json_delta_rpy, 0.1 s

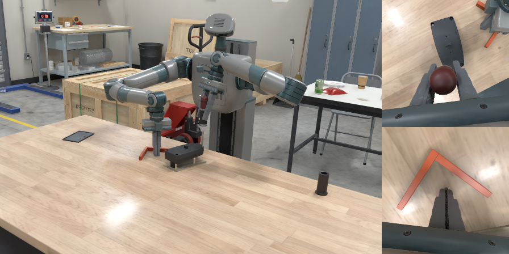R 550 -17 12, 2 3 -100, -82 57 0, 2. L 478 183 218, 30 -11 -95, -35 -94 0, 33. Camera 1917 1129 730, -78 -54 -31, -58 81 3

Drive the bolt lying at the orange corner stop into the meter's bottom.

{"right": {"position": {"x": -0.1, "y": 0.0, "z": 0.9}, "grip": 0.00}, "left": {"grip": 0.12}}
